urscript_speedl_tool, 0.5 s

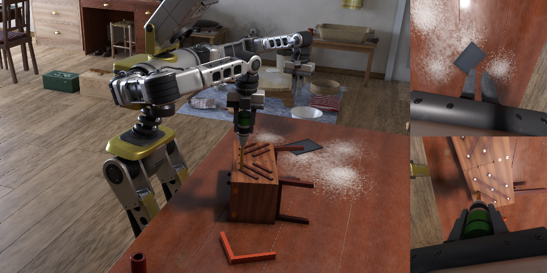R 133 588 1364, -1 100 -1, 99 1 -11, 37. L 378 619 1817, 0 100 0, -87 0 50, 12. Base. Camera 885, 1 41 91, 100 -2 0

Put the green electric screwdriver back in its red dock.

speedl(in_tool([-0.001, -0.001, -0.014, 0.00, 0.00, -0.09]), a=5) # right
rq_move(255) # right
speedl(in_tool([0.000, 0.000, 0.000, 0.00, 0.00, 0.00]), a=5) # left
rq_move(228) # left
set_base([0.000, 0.000, 0.000])
